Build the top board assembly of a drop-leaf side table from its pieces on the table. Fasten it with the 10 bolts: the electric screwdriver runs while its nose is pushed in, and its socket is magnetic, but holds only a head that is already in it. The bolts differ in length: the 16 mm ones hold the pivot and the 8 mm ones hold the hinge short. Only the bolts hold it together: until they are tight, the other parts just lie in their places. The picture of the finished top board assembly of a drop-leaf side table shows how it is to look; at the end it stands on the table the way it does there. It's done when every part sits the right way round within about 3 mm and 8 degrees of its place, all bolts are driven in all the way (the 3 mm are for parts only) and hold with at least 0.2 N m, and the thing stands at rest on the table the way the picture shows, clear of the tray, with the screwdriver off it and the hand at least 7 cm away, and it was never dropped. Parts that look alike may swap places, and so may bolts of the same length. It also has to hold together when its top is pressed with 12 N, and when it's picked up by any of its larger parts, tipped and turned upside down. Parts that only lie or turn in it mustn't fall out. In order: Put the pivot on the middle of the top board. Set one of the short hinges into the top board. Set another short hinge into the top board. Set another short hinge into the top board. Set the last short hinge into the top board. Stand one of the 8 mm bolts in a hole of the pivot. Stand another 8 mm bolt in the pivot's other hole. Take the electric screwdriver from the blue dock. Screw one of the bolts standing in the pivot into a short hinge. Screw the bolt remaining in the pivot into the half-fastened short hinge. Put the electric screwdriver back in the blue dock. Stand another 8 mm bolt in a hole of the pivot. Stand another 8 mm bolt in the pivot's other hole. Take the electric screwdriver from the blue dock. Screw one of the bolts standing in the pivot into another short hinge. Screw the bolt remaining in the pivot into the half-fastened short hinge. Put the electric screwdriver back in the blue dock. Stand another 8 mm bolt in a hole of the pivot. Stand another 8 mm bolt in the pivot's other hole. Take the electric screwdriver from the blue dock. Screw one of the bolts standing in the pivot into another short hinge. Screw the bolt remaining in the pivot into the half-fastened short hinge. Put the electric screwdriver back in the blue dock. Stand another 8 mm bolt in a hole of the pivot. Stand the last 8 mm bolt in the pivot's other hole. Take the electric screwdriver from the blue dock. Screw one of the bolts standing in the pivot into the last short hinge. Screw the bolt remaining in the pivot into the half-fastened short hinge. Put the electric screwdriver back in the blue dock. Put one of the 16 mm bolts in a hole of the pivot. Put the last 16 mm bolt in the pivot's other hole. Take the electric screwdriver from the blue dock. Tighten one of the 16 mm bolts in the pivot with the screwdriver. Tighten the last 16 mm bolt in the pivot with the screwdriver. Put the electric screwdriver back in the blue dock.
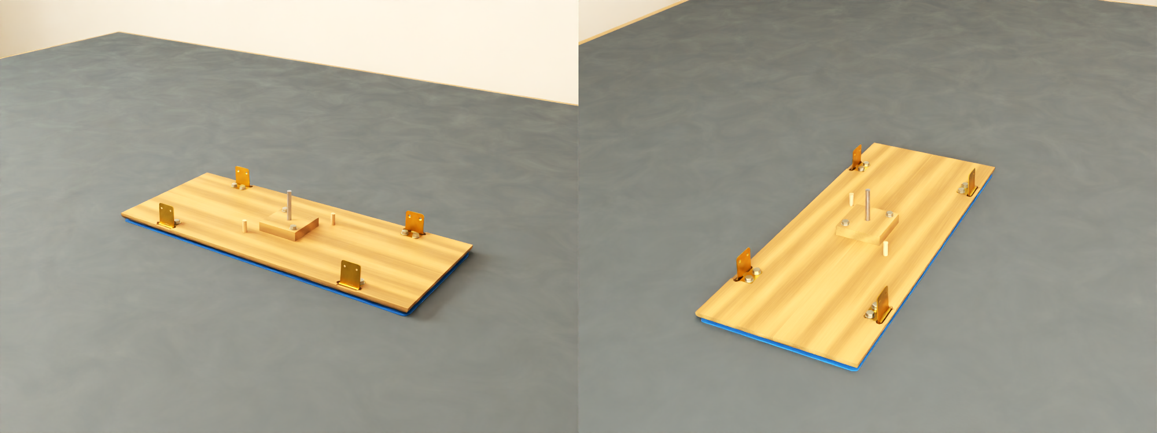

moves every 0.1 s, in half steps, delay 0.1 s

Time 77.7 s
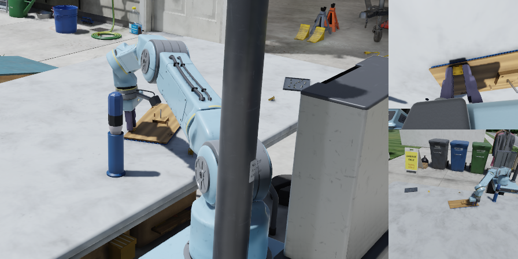C522 R460666662509600500525498597017e486595590

R503506503
R503506506
hold
R504506504
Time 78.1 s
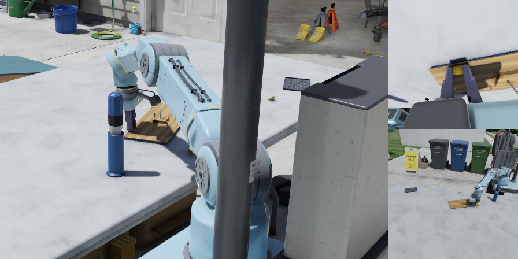C522 R460666662509600498525500597017e486597590

hold
R503504503
R503504500
R501506499
hold
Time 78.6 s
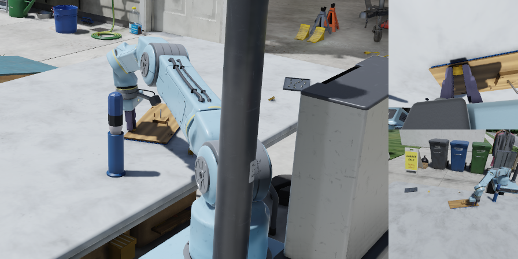C522 R460666662509600498525499597017e486597590

hold
hold
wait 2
Re492500497
hold
